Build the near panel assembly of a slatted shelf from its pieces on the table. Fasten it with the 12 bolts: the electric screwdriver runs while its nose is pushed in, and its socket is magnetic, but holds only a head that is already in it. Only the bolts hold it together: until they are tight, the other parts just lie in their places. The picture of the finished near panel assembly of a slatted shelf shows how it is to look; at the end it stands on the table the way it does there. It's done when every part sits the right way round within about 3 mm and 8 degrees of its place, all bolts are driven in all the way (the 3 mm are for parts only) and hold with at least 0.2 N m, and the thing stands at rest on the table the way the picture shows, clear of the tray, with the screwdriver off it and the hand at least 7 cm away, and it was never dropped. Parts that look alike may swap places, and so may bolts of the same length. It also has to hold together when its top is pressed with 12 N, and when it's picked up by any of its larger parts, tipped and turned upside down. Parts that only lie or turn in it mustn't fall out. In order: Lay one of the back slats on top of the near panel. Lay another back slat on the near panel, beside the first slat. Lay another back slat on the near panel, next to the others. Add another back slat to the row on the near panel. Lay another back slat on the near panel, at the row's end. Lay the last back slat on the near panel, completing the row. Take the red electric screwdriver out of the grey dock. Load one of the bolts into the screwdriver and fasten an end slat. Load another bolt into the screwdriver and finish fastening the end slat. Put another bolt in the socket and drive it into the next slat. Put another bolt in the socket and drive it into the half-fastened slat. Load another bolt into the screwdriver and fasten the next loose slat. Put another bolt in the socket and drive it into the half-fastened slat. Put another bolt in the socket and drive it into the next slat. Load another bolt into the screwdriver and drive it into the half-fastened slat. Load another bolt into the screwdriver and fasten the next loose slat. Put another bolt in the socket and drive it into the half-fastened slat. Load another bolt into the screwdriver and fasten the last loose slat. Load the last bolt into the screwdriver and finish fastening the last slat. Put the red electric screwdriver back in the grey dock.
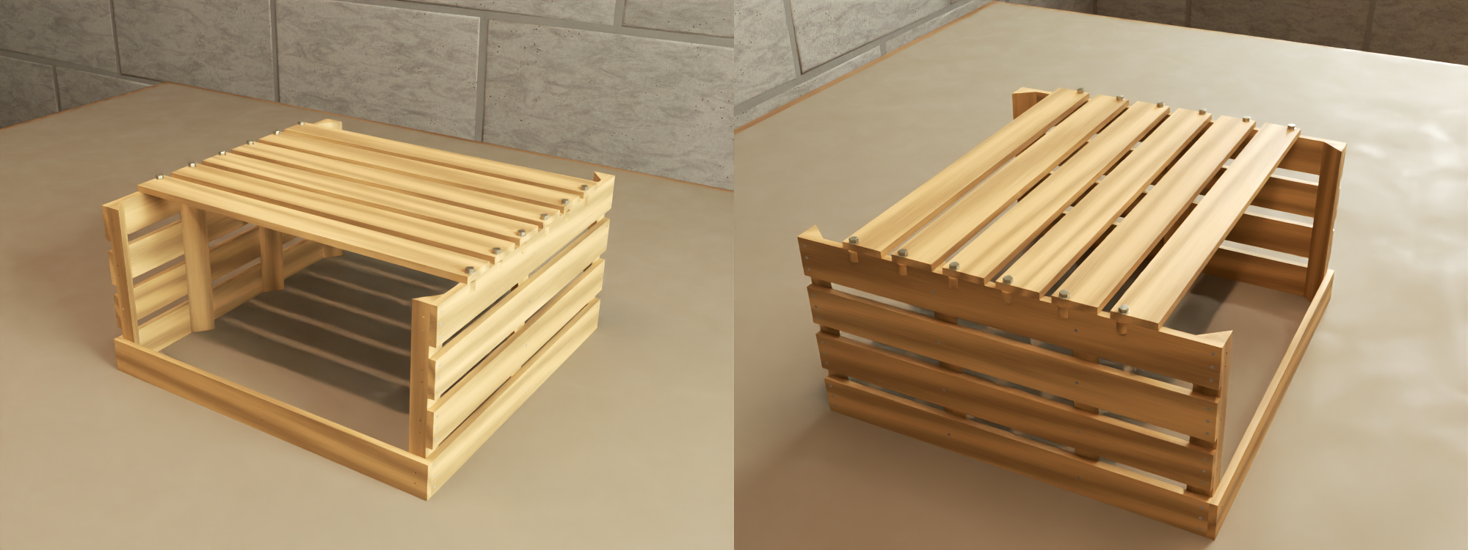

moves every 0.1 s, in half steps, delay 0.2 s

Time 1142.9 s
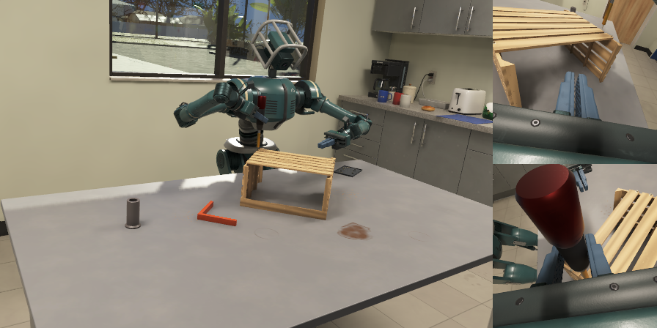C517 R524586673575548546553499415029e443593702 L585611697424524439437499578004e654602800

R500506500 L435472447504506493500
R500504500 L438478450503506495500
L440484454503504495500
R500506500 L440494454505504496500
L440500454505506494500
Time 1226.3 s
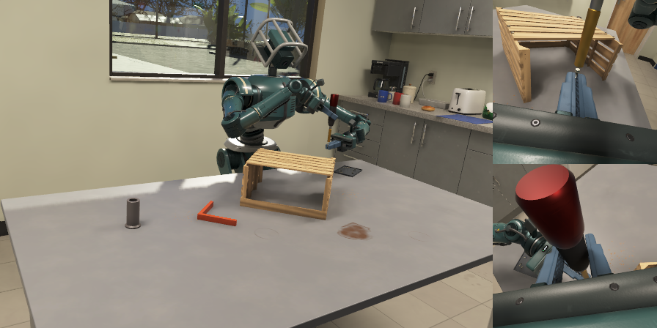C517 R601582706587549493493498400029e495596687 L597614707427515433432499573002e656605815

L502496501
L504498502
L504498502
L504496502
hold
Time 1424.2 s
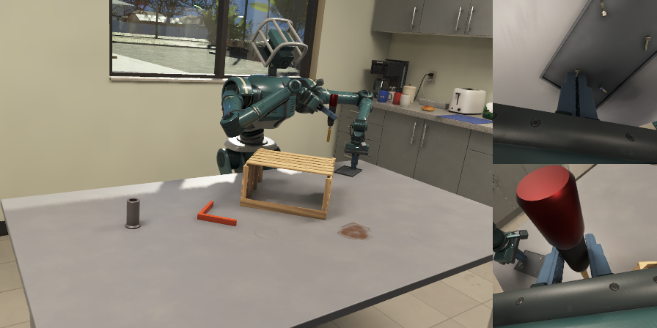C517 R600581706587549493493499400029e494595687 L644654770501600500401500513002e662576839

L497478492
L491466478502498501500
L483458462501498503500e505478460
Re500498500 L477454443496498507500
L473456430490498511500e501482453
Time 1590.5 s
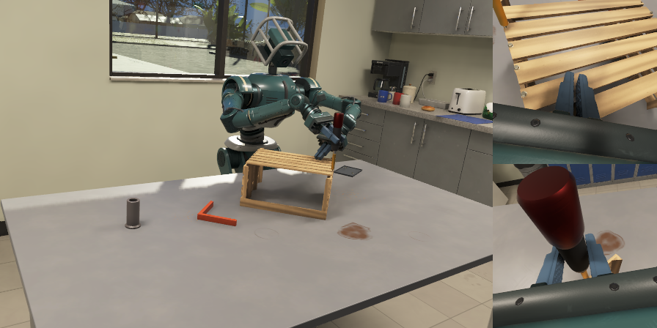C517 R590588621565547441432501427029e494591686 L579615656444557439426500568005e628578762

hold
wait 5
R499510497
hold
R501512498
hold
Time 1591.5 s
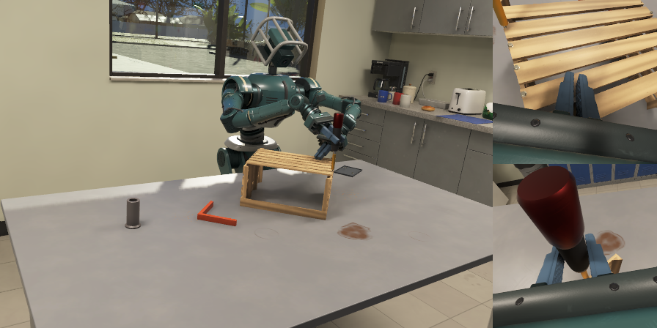C517 R590588620565547441432502427029e494591686 L579615657444557439426500568005e628578762

R499514497
hold
hold
hold
R501500498500500500500 L501502498500500500500
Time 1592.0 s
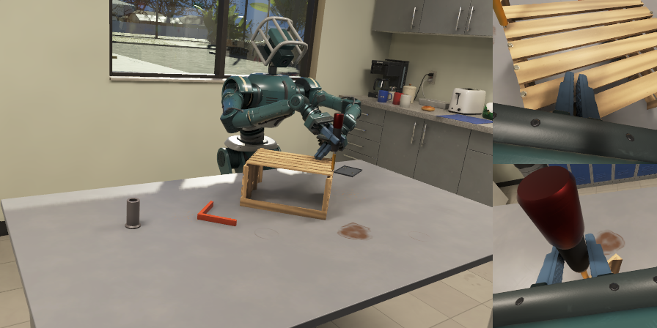C517 R590589620565547441432502427029e494591686 L579615657444557440426500568005e628578762

R501500498502500501500
hold
hold
hold
hold
hold
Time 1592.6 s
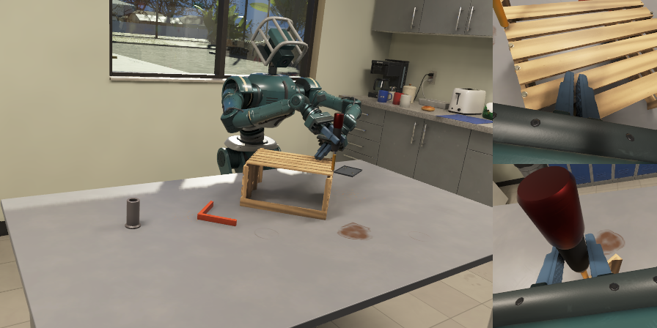C517 R590588620565548441432502427029e494591686 L579615656444556439426500568005e628578762

hold
R503506499501500503500
R501506498
R501506498
R499508497
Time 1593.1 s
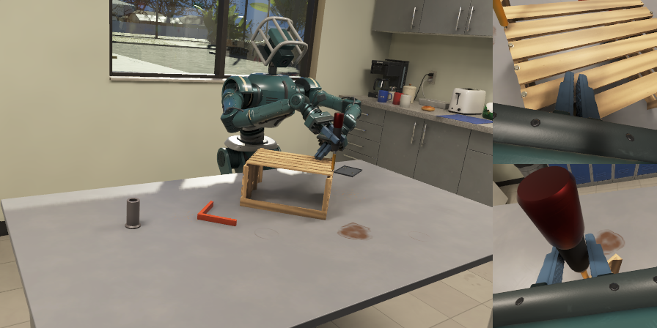C517 R590588620565548441432501427029e495590686 L579615656444557439426500568005e628578762

R501510498
R501510498
hold
hold
hold
hold
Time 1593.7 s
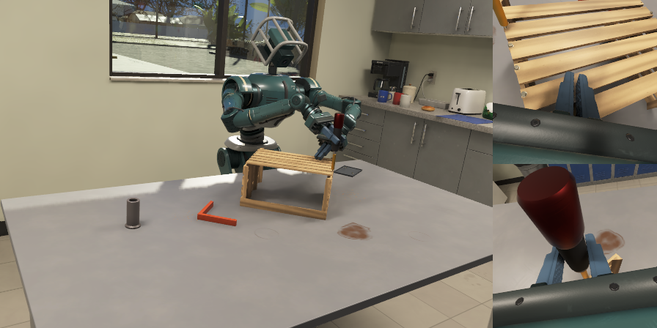C517 R590588620565548441432501427029e495590686 L579615656444557439426500568005e628578762

hold
R500510500
hold
hold
hold
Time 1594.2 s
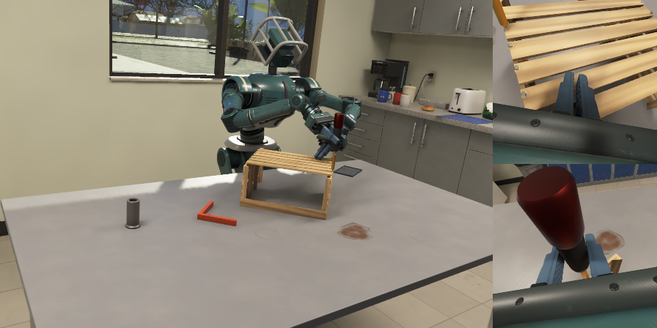C517 R590588620565548441432501427029e495591686 L579615656444556439426500568005e628578762

hold
R501510498
R501512498
hold
hold
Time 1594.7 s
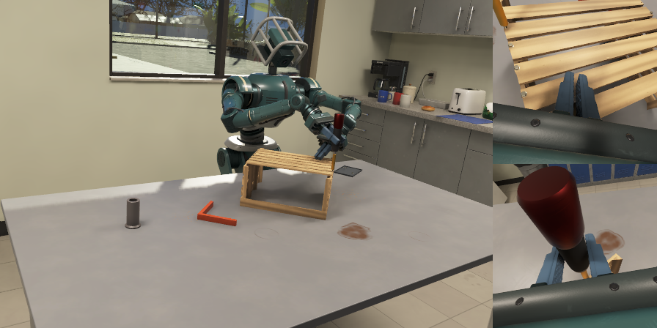C517 R590588620565548441432501426029e494591686 L579615656444556439426500568005e628578762

hold
hold
hold
R500512496
hold
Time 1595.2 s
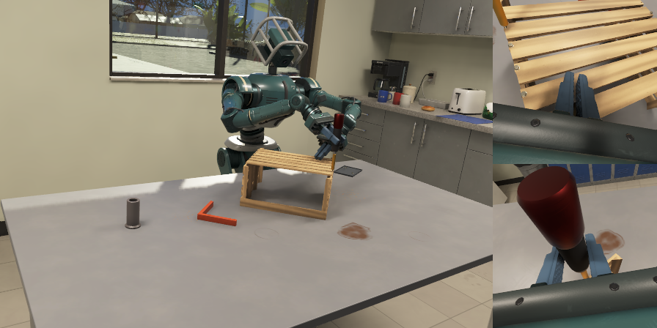C517 R590589620565548441432501427029e495591686 L579615657444556439426500568005e628578762

hold
hold
hold
hold
R501512498
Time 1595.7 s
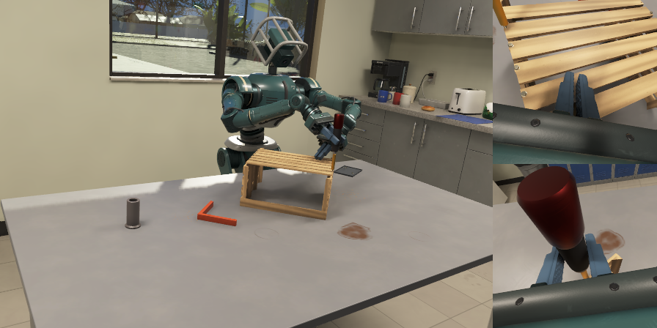C517 R590589620565548441432502426029e495591686 L579615657444557439426500568005e628578762

hold
hold
hold
hold
R501514498
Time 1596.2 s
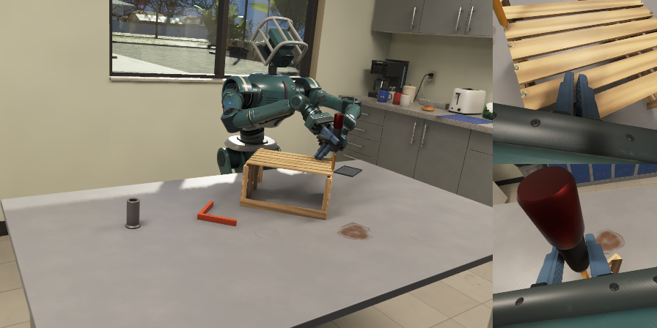C517 R590589620565548441432501426029e495591686 L579615657444557439426500568005e628578762

R502514496
hold
R501514498
hold
R499514497
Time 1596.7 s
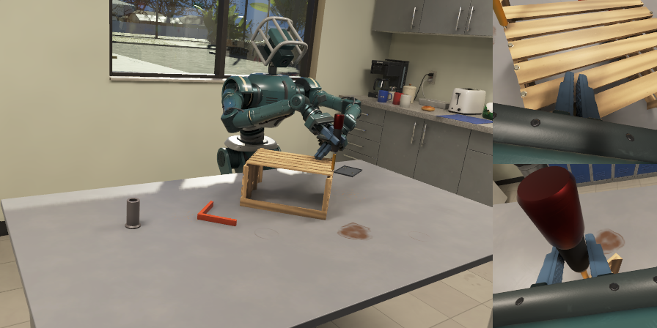C517 R590589620565548441432501427029e495591686 L579615657444557439426500568005e628578762

R501502498500500500500
R501502498502500501500
hold
hold
R501506498
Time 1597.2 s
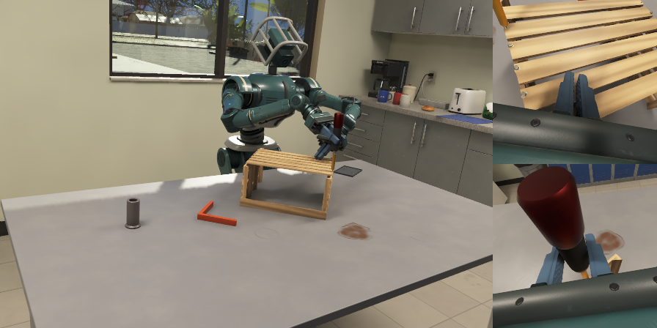C517 R590588620565548441432501426029e495590686 L579615656444556439426500568005e628578762

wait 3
R499506497
hold
R499502497
R501500498
R501498498
R501496498
R502494501
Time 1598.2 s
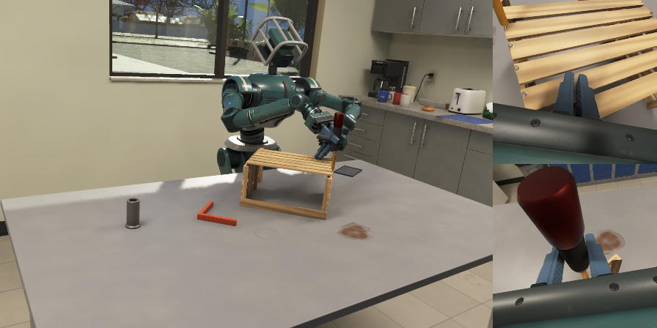C517 R590588620565549441432502426029e495590686 L579615656444556439426500568005e628578762

R502492501
R502490501
R501492498
hold
hold
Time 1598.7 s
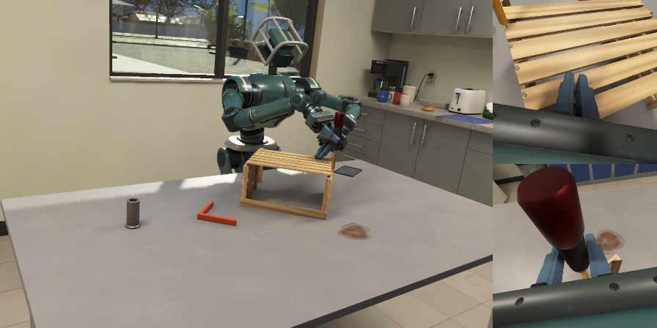C517 R591587620564549441432501426029e496589686 L579615656444556439426500568005e628578762

hold
hold
hold
hold
R500498500
